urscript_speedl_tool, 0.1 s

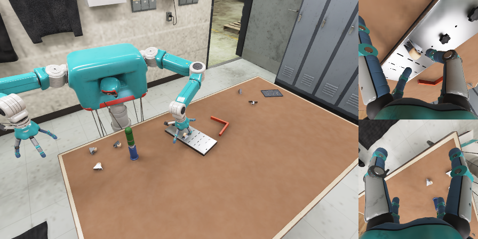R -611 641 585, 0 100 0, 70 0 72, 126, tips 0 -73 123, 72 0 123, 0 72 123, -72 0 123. L 34 821 863, 21 95 22, -74 1 67, 42, tips 0 28 124, 96 0 109, 0 -28 124, -92 0 113. Base. Camera 895, 0 65 76, 100 0 0

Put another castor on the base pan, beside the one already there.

speedl(in_tool([0.000, 0.000, 0.000, 0.00, 0.00, 0.00]), a=5) # right
rq_move(0) # right
set_thumb([0.000, 0.000, 0.000]) # right
set_index([0.000, 0.000, 0.000]) # right
set_middle([0.000, 0.000, 0.000]) # right
set_ring([0.000, 0.000, 0.000]) # right
speedl(in_tool([0.002, -0.001, -0.008, 0.00, 0.00, 0.00]), a=5) # left
rq_move(169) # left
set_thumb([0.000, 0.000, 0.000]) # left
set_index([0.000, 0.000, 0.000]) # left
set_middle([0.000, 0.000, 0.000]) # left
set_ring([0.011, 0.000, 0.009]) # left
set_base([0.000, 0.000, 0.00])
